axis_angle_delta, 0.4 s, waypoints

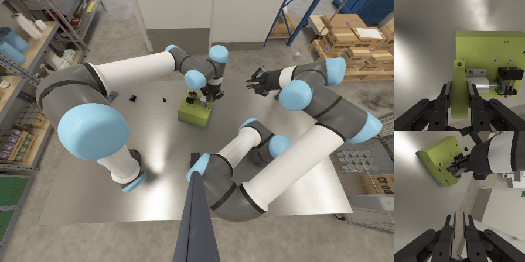R 331 -269 359, 51 48 -71, 60 38 70, 13. L 368 -100 204, 0 1 -100, 35 94 1, 25. Camera -102 -2 840, 39 -1 -92, -3 -100 0

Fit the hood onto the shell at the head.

right position: 0.0 0.0 0.0; rotation: -0.70 0.69 0.18 0.1
left position: 0.0 0.0 -1.0; rotation: -0.67 -0.75 -0.02 0.3; gripper: 0.0
